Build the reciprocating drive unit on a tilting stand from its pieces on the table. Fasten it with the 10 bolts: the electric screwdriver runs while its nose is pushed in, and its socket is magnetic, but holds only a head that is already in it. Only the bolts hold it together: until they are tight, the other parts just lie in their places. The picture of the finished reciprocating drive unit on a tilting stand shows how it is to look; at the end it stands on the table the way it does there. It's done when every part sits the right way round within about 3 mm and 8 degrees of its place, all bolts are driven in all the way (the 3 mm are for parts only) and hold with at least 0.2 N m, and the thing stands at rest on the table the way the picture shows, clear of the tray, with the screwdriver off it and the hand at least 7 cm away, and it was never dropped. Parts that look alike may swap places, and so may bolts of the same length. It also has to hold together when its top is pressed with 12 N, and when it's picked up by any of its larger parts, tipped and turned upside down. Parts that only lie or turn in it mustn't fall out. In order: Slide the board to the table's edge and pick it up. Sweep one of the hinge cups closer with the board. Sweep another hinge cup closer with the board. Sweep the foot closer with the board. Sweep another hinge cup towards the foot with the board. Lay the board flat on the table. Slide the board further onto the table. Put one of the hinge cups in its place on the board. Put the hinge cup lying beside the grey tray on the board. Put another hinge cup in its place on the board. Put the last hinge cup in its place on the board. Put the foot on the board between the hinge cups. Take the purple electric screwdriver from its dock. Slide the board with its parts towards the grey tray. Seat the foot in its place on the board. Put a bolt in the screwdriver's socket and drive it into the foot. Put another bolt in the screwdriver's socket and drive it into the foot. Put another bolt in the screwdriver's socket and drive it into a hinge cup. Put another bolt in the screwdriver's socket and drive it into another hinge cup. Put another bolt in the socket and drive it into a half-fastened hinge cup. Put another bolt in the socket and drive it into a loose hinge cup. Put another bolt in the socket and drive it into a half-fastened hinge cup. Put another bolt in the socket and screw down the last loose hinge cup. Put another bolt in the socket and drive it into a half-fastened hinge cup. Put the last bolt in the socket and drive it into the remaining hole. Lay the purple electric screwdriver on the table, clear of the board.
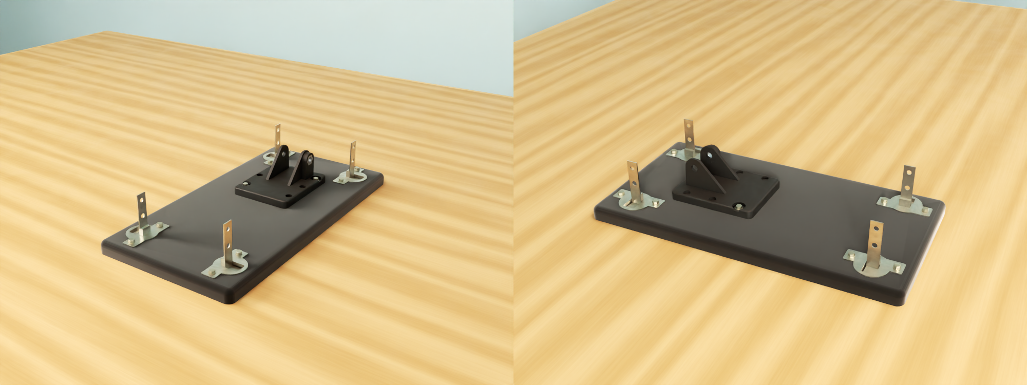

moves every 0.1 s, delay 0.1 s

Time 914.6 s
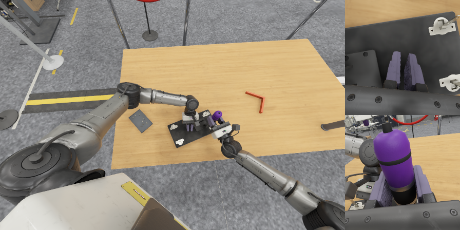C568 R553643307462499593593500538036e614603208 L527678297503577436400500495011e448617322 E534568

R501505499500500499500
R501505499
hold
hold
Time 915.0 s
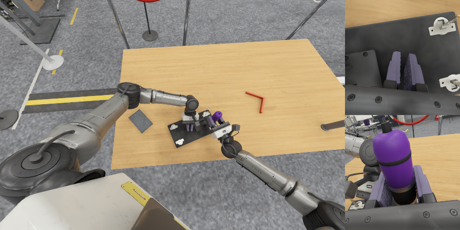C568 R553643307462499593593499538036e614603208 L527678297503577436400500495011e448617322 E534568

R501505499
hold
hold
R502505500
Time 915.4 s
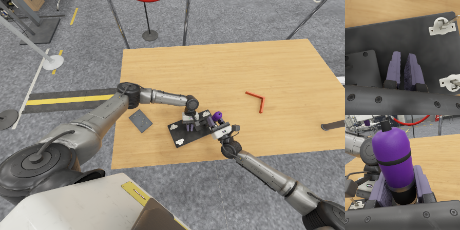C568 R552643306461498592592500539036e614603208 L527678297503577436400500495011e448617322 E534568

hold
R501505500
R501505500501500499500
R502505499
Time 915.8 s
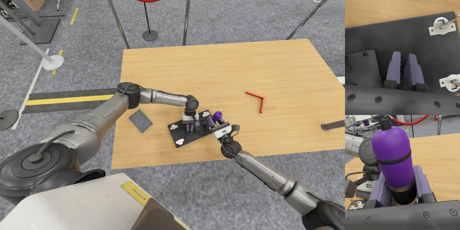C568 R553643306461498592592500539036e614603208 L527678297503577436400500495011e448617322 E534568

hold
hold
hold
R500506500
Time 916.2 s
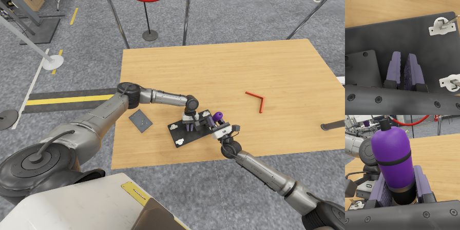C568 R553643307462498592592501538036e614603208 L527678297503577436400500495011e448617322 E534568

hold
hold
hold
hold
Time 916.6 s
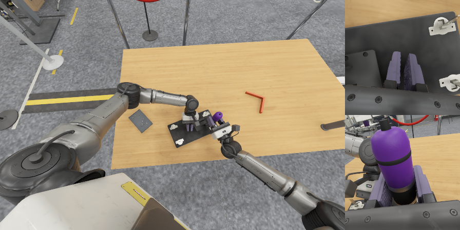C568 R553643307462498592593501538036e614603208 L527678297503577436400500495011e448617322 E534568

R501505500
hold
hold
R501506499
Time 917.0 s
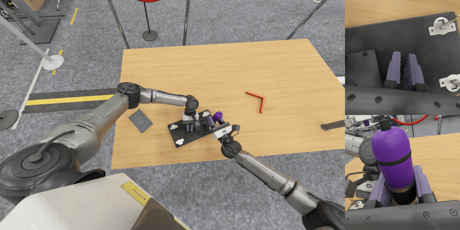C568 R553643307462499592592501538036e614603208 L527678297503577436400500495011e448617322 E534568

hold
hold
hold
R501505499
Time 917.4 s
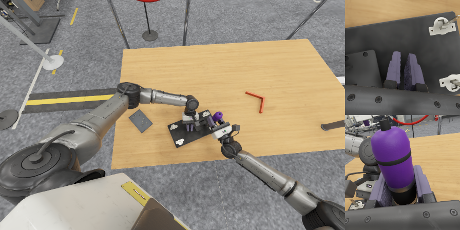C568 R553643307462499592592501538036e614603208 L527678297503577436400500495011e448617322 E534568

hold
hold
hold
R501505499
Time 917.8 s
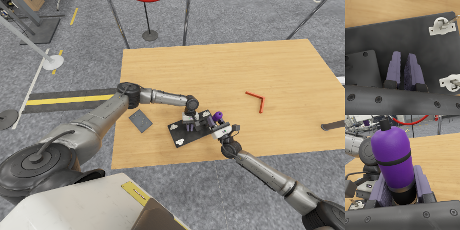C568 R553643307462499592592501538036e614603208 L527678297503577436400500495011e448617322 E534568

Re465583440
hold
L499504499
hold
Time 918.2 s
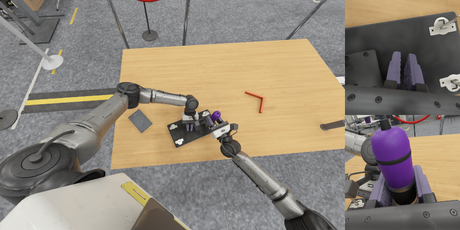C569 R557646305460499592592499540036e612625193 L532681295504577436400500494010e453620319 E534568

hold
hold
hold
hold
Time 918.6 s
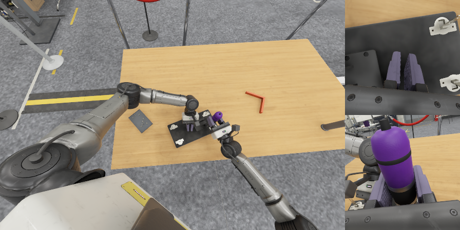C568 R552643307462498592592501538036e605624193 L527678297504577436400500495011e448617322 E534568

hold
hold
hold
hold
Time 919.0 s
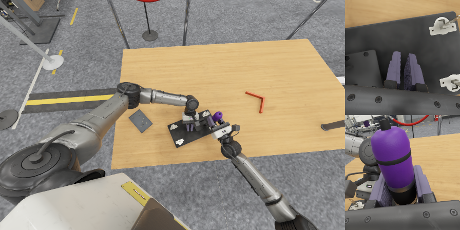C568 R553643307462499593593501538036e605624193 L527678297504577436400500495011e448617322 E534568

hold
hold
hold
hold
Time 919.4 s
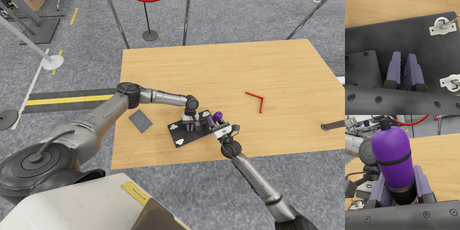C568 R552643307462498592592501538036e605624193 L527678297504577436400500495011e448617322 E534568

hold
hold
hold
hold
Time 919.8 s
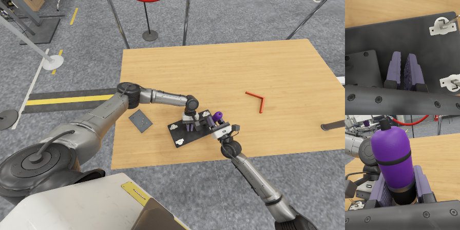C568 R552643307462499592592501538036e605624193 L527678297504577436400500495011e448617322 E534568

hold
hold
hold
hold
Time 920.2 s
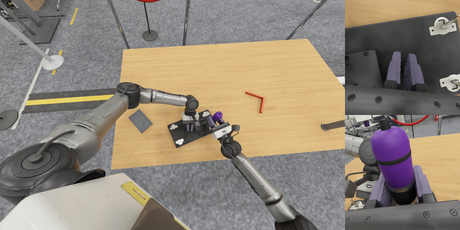C568 R552643307462498592592501538036e605624193 L527678297504577436400500495011e448617322 E534568

hold
hold
hold
hold
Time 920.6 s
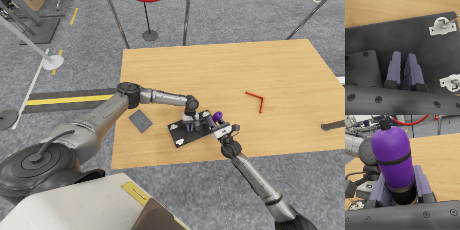C568 R552643307462499592592501538036e605624193 L527678297504577436400500495011e448617322 E534568

hold
hold
hold
hold
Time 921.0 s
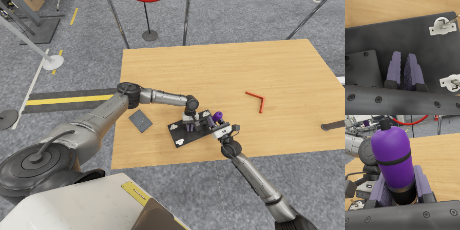C568 R553643307462498592592501538036e605624193 L527678297504577436400500495011e448617322 E534568

hold
hold
hold
hold
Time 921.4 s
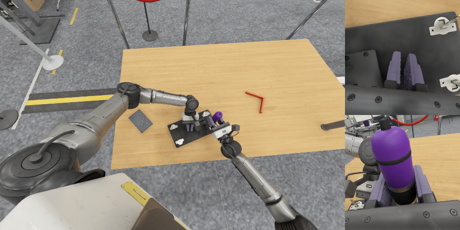C568 R553643307462498592592501538036e605624193 L527678297504577436400500495011e448617322 E534568

hold
hold
hold
hold
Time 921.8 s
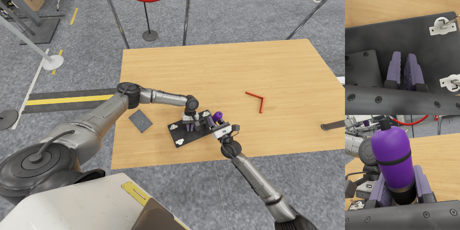C568 R553643307462499592592501538036e605624193 L527678297504577436400500495011e448617322 E534568

hold
hold
hold
hold
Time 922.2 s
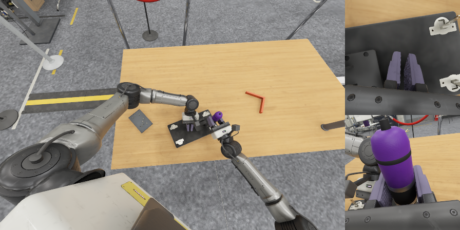C568 R553643307462499592592501538036e605624193 L527678297504577436400500495010e448617322 E534568

hold
hold
hold
hold
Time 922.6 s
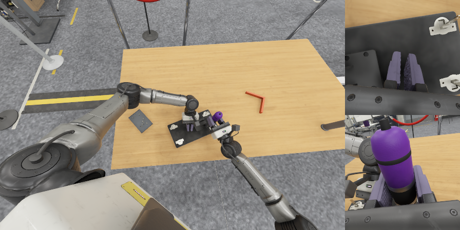C568 R553643307462498592592501538036e605624193 L527678297504577436400500495011e448617322 E534568

hold
hold
hold
hold
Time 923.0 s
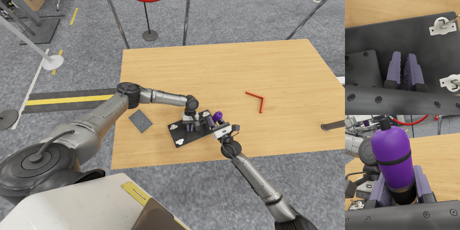C568 R553643307462499592592501538036e605624193 L527678297504577436400500495010e448617322 E534568

hold
hold
hold
hold
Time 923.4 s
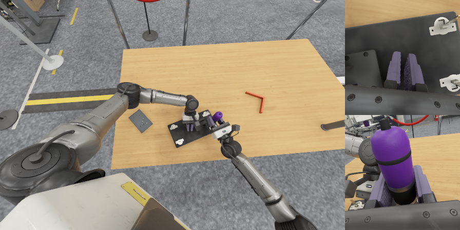C568 R553643307462498592592501538036e605624193 L527678297504577436400500495011e448617322 E534568

hold
hold
hold
hold
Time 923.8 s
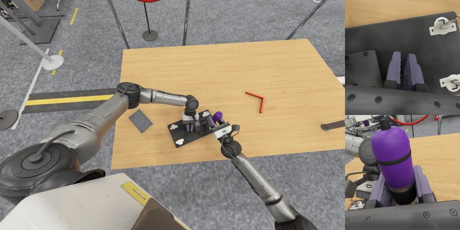C568 R553643307462499592592501538036e605624193 L527678297504577436400500495010e448617322 E534568

hold
hold
hold
hold
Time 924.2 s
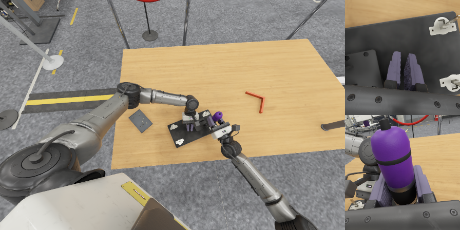C568 R553643307462499592592501538036e605624193 L527678297504577436400500495010e448617322 E534568

hold
hold
hold
hold
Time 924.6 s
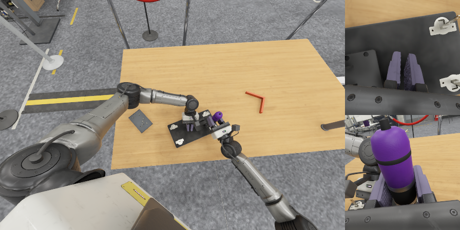C568 R553643307462499592592501538036e605624193 L527678297504577436400500495010e448617322 E534568

hold
hold
hold
hold
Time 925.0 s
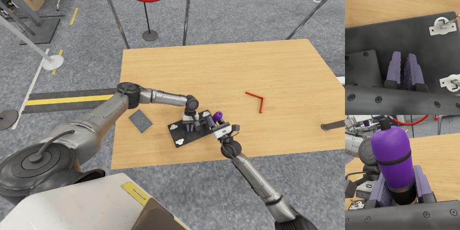C568 R553643307462499592592501538036e605624193 L527678297504577436400500495010e448617322 E534568

hold
hold
hold
hold
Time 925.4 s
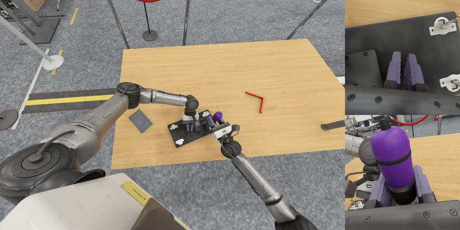C568 R553643307462499592592501538036e605624193 L527678297504577436400500495010e448617322 E534568

hold
hold
hold
hold
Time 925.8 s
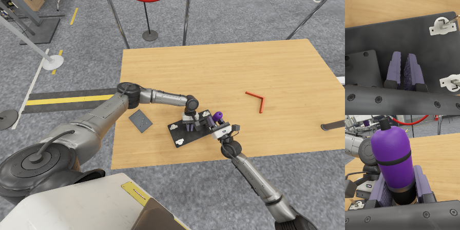C568 R553643307462499592592501538036e605624193 L527678297504577436400500495010e448617322 E534568

hold
hold
hold
hold
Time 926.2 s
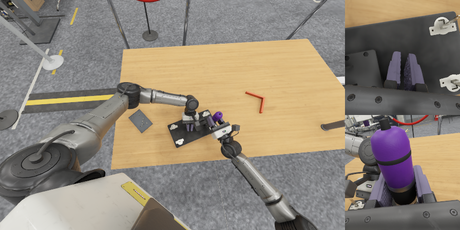C568 R553643307462499592592501538036e605624193 L527678297504577436400500495011e448617322 E534568

hold
hold
hold
hold
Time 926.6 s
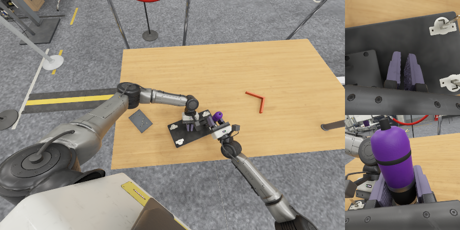C568 R553643307462499592592501538036e605624193 L527678297504577436400500495010e448617322 E534568

R501504499
R501502499
R501500498
R501499498
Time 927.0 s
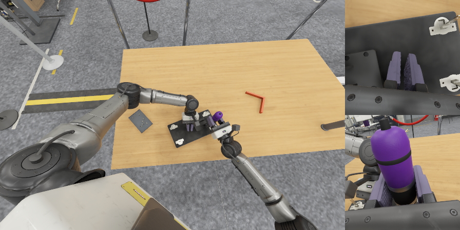C568 R552643307462499592592501538036e605624193 L527678297504577436400500495010e448617322 E534568

R502498499
R502496499
R502492499
R502489499e503496498
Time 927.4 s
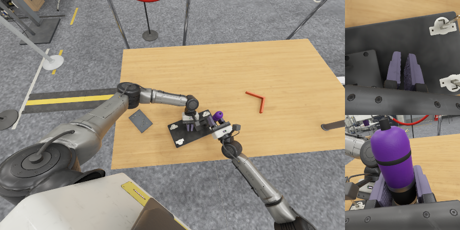C568 R552641307462499593593500538036e605624192 L527678297504577436400500495011e448617322 E534568

R502487500
R500488501e506490504
R498492500
R500496500
